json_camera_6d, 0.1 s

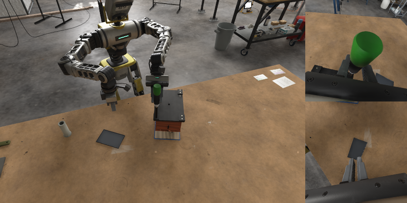R -199 31 943, 0 71 70, 25 68 -69, 8. L 20 -5 897, -2 99 -14, -100 -2 2, 29. Base. Camera 960, 0 -71 -71
{"right": {"position": [-0.199, 0.031, 0.943], "rotation": [0.969, -0.174, 0.177, 0.248, 0.681, -0.689], "gripper": 0.008}, "left": {"position": [0.020, -0.005, 0.897], "rotation": [-0.012, -0.136, -0.991, -1.000, -0.022, 0.015], "gripper": 0.029}, "base": [0.000, 0.000, 0.000]}

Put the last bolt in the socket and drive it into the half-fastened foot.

{"right": {"position": [-0.199, 0.032, 0.943], "rotation": [0.969, -0.174, 0.177, 0.248, 0.682, -0.688], "gripper": 0.009}, "left": {"position": [0.020, -0.001, 0.899], "rotation": [-0.015, -0.133, -0.991, -1.000, -0.021, 0.018], "gripper": 0.000}, "base": [0.000, 0.000, 0.000]}
